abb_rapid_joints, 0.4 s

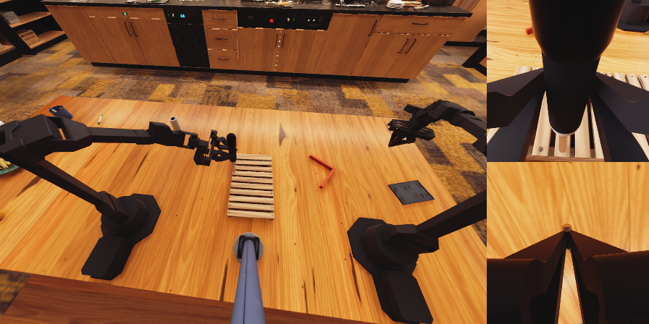R joints -18 10 95 6 71 -8, 459 -581 131, 10 7 -99, 21 97 9, 2. L joints 39 1 127 100 45 56, 300 88 174, 5 -94 -34, -100 -5 1, 29. Camera -87 8 659, 58 6 -81, 11 -99 0
T_ROB_R: MoveAbsJ [-18.2,10.0,95.5,5.9,70.7,-7.7], vmax, fine, tool0;
T_ROB_R: g_MoveTo 1.8;
T_ROB_L: MoveAbsJ [39.5,0.6,127.4,99.9,45.0,56.2], vmax, fine, tool0;
T_ROB_L: g_MoveTo 29.5;

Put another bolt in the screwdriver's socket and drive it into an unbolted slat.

T_ROB_R: MoveAbsJ [-7.1,12.8,92.8,8.6,68.9,11.7], vmax, fine, tool0;
T_ROB_R: g_MoveTo 0.0;
T_ROB_L: MoveAbsJ [39.7,0.8,127.4,100.1,44.6,55.7], vmax, fine, tool0;
T_ROB_L: g_MoveTo 24.7;
